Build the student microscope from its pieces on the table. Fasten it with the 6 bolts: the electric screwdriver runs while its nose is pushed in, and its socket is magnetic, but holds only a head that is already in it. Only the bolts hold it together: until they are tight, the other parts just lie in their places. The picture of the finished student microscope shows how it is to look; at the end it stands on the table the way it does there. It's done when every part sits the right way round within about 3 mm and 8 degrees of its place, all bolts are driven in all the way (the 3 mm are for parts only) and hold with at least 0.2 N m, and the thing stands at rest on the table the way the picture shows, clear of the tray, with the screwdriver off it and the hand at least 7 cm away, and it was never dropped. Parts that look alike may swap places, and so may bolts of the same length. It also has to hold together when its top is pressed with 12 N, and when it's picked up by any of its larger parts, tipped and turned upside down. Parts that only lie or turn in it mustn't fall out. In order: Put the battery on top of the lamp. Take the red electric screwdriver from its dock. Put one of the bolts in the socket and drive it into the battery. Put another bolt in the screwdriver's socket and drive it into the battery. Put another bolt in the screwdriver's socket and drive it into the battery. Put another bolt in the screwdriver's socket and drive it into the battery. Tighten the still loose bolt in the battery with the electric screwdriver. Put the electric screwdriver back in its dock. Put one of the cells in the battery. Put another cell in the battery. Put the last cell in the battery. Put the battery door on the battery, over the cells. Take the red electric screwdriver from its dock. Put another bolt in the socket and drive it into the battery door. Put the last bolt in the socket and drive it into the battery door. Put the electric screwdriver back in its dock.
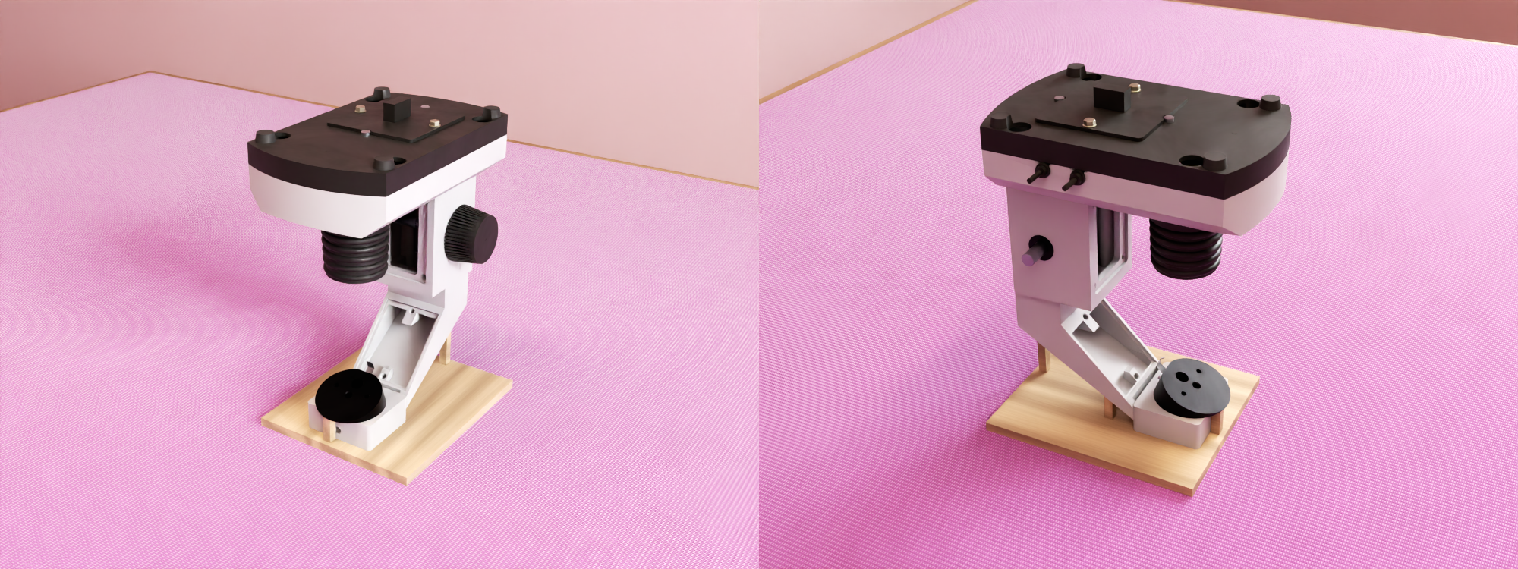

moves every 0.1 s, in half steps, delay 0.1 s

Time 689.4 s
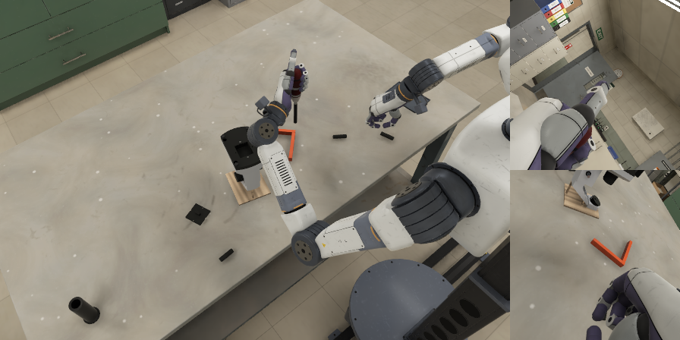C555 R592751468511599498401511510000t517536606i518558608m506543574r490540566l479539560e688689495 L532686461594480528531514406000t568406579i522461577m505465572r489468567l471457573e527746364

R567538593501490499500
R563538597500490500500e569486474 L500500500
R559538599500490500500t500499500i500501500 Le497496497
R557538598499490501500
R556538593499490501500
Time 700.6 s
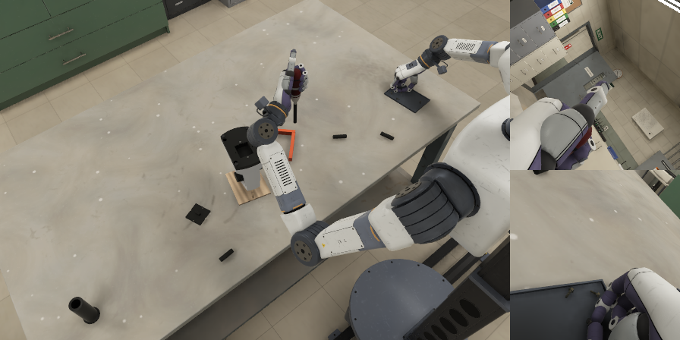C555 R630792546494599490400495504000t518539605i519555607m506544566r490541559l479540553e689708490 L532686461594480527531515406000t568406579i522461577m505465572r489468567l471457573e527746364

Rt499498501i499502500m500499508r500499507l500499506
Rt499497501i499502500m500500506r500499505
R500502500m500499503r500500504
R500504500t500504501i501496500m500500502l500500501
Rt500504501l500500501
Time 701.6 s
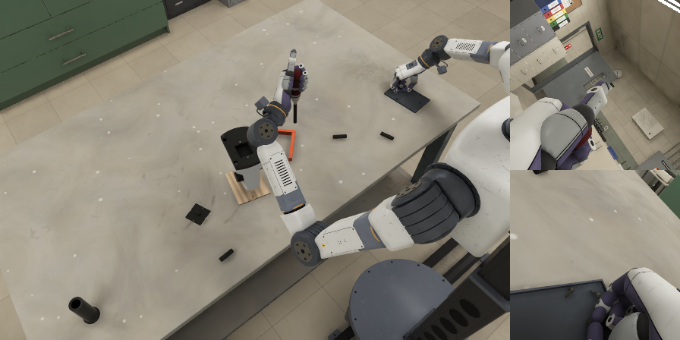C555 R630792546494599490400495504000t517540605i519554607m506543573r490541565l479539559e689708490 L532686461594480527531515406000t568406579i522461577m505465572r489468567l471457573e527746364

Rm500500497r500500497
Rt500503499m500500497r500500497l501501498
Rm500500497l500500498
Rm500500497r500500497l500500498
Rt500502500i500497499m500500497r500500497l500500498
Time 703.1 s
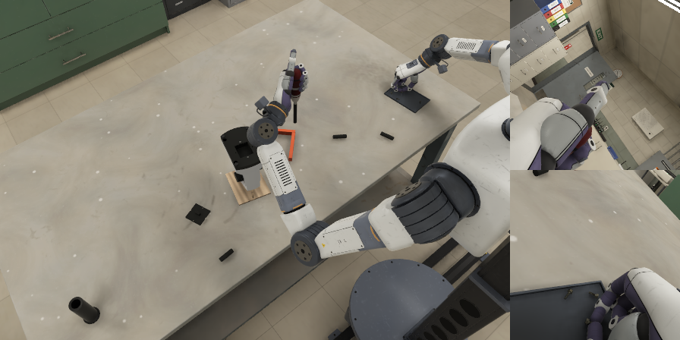C555 R630791546494599490400495504000t518541606i519553608m507544565r490543558l479541552e690707490 L532686461594480527531515406000t568406579i522461577m505465572r489468567l471457573e527746364

hold
Rm500501499l500500499
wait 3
R500494500t500503499i500497498
R500486500497502500500m500499501r500500501l501500501
R500476500t500502499m500499502r500499501
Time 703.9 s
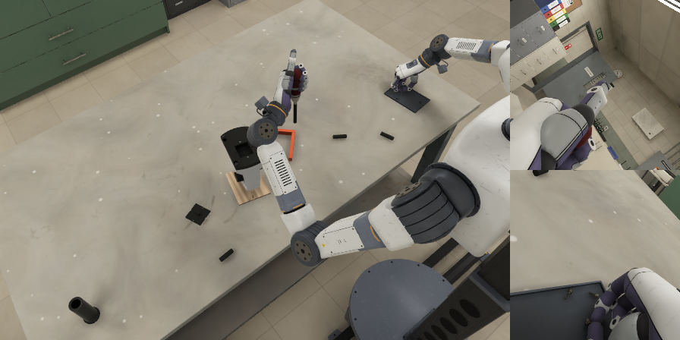C555 R630791546494599490400495504000t517541606i519553608m507545563r490543556l478542551e690707490 L532686461594480527531515406000t568406579i522461577m505465572r489468567l471457573e527746364

R500472500r500499502l501499502
R500478500i500498499m500500502
Rm500500502r500500502l500499502
R501498499
Rm500500502
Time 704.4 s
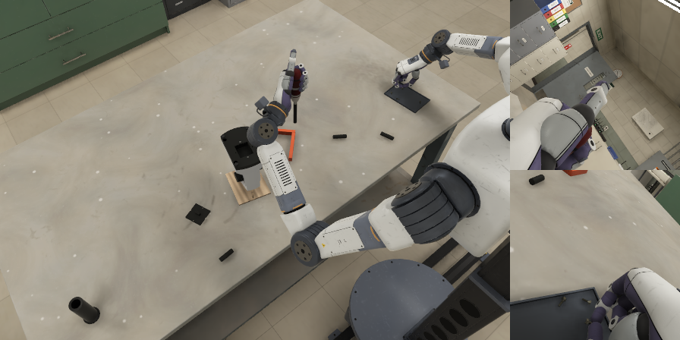C555 R630786546494599489400495505000t517541606i519553608m507544566r490542559l478540554e692705490 L532686461594480527531515406000t568406579i522461577m505465572r489468567l471457573e527746364

Rr500499501
hold
hold
hold
Rl501500501
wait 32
Rt500501499
hold
hold
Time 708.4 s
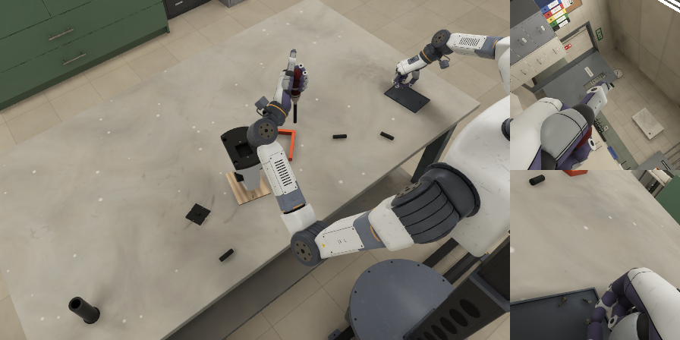C555 R630786546494599489400495505000t517540606i519553608m507544567r490541560l479540555e692705490 L532686461594480527531515406000t568406579i522461577m505465572r489468567l471457573e527746364

hold
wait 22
R494490497500506497500
R485480492498512493500
R469476480497524489500
R456480468494532486500
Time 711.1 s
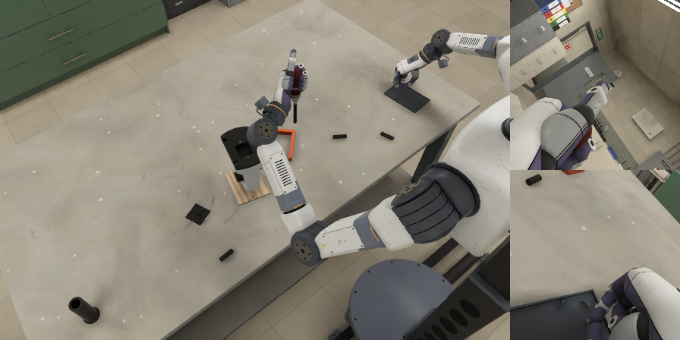C555 R628784545497599489401498510000t517540606i519553608m507544567r490541560l479540555e694701490 L532686461594480527531515406000t568406579i522461577m505465572r489468567l471457573e527746364

R437484454491536492500e510462507
R423486445490536496500
R412488434487534502500
R406490428486530506500
R406490428486526512500
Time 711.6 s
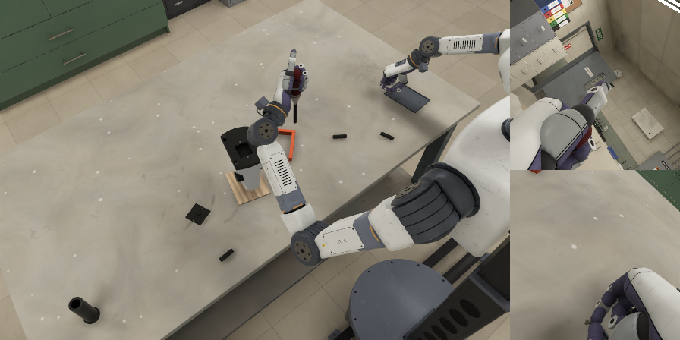C555 R612781533497598481407504537000t517540606i519553608m507544567r490541560l479540555e694695492 L532686461594480527531515406000t568406579i522461577m505465572r489468567l471457573e527746364

R408488428487524515500e470484513
R410484430485520516500
R411482428484518518500
R410482427483516519500
R408480428483514522500e453490514
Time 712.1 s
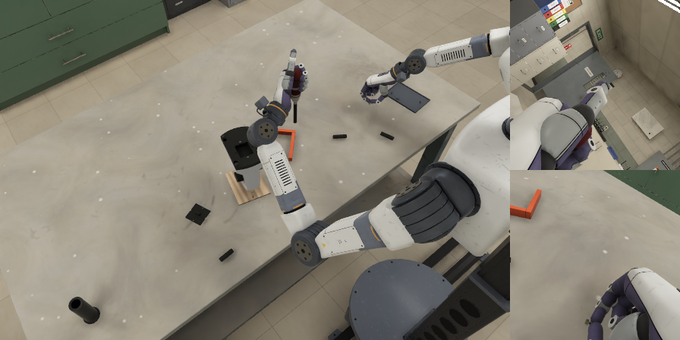C555 R589777515481594472415498553000t517540606i519553608m507544567r490541560l479540555e686692495 L532686461594480527531515406000t568406579i522461577m505465572r489468567l471457573e527746364

R411478431483512522500
R417480434483512522500
R426480439483510522500
R436482445483508522500
R440482454483508522500
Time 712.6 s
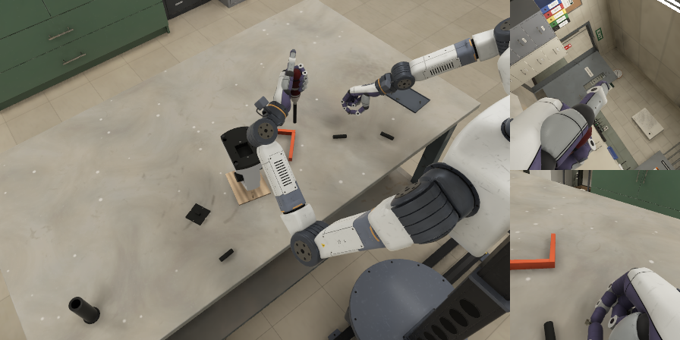C555 R568772499462584462421491561000t517540606i519553608m507544567r490541560l479540555e678698495 L532686461594480527531515406000t568406579i522461577m505465572r489468567l471457573e527746364

R440482454481508521500
R438480452481506521500
R441478449481504524500
R439476448480504525500
R441476446477504528500
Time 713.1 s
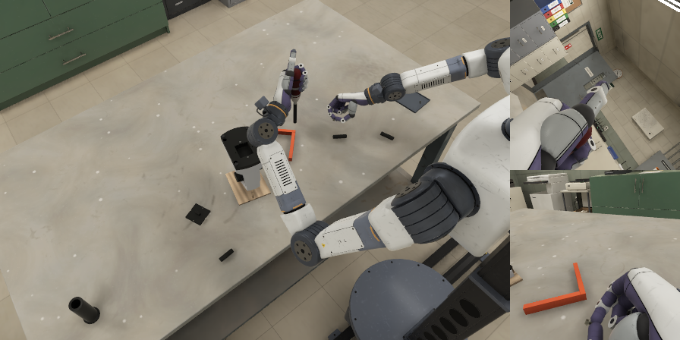C555 R553767487446569452426487566000t517540606i519553608m507544567r490541560l479540555e675713491 L532686461594480527531515406000t568406579i522461577m505465572r489468567l471457573e527746364

R436474448476504530500
R439474448475504531500
R441472452473502530500
R447472455472502531500
R450474457472500531500
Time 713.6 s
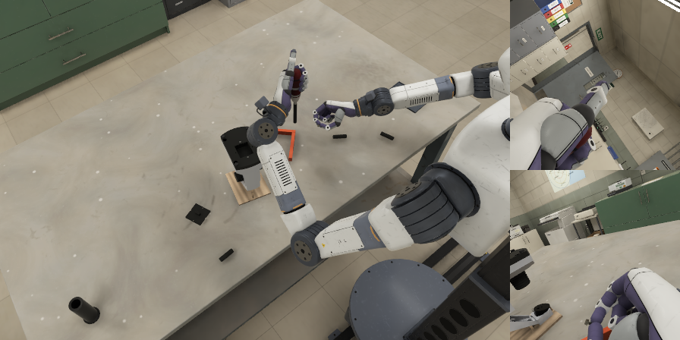C555 R537759475431543442431484571000t517540606i519553608m507544567r490541560l479540555e666725484 L532686461594480527531515406000t568406579i522461577m505465572r489468567l471457573e527746364

R452478457470500530500
R454476461470498530500
R458478463469498531500
R463480467469498531500
R467482471469498529500
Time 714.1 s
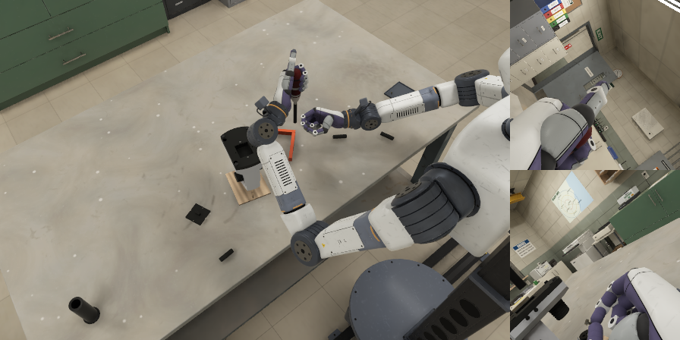C555 R526752465425509435434485574000t517540606i519553608m507544567r490541560l479540555e654729481 L532686461594480527531515406000t568406579i522461577m505465572r489468567l471457573e527746364

R472484475469496529500
R473486476469496529500
R476488479469496529500
R479488481469496526500
R482484484476496521500
